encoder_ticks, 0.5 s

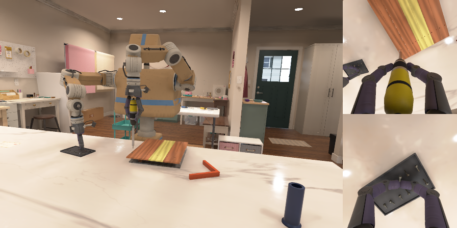R joints 94 19 -110 77 -70 12 106, 437 -194 9, -7 8 -99, 73 68 0, 0, tips 0 -7 129, 0 6 130. L joints 126 -7 -128 60 -70 50 39, 470 107 209, -3 -1 -100, 43 90 -2, 25, tips 0 22 145, 0 -20 146. Torso joints 423. Base. Camera 1327 492 378, -96 -23 -16, -24 97 4
3122,2269,799,2924,1254,2179,3250,0,0,-7,129,0,6,130,3476,1972,591,2734,1250,2615,2492,25,0,22,145,0,-20,146,423,0,0,2048

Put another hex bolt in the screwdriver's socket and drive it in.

3113,2267,796,2917,1260,2175,3245,0,0,-3,127,0,-1,126,3477,1972,591,2734,1249,2616,2491,10,0,-1,136,0,13,131,423,0,0,2048
